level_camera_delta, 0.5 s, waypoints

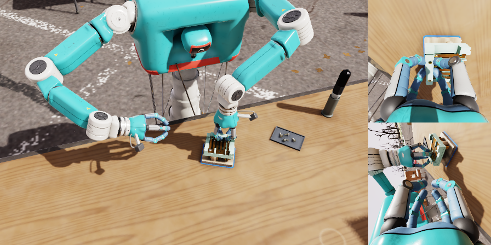R -58 775 710, 89 36 28, -46 66 60, 17, tips 0 -15 123, 15 0 123, 0 15 123, -15 0 123. L 150 848 745, 2 100 -1, 59 -2 -81, 20, tips 0 16 121, 17 0 121, 0 -17 122, -16 0 122. Base. Camera 922, 1 72 69, 100 -1 0

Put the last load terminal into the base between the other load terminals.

R500500500500500500501t500500500i500500500m500501500r499500500 L500501500500500500513t500508501i508500500m500492501r490500501
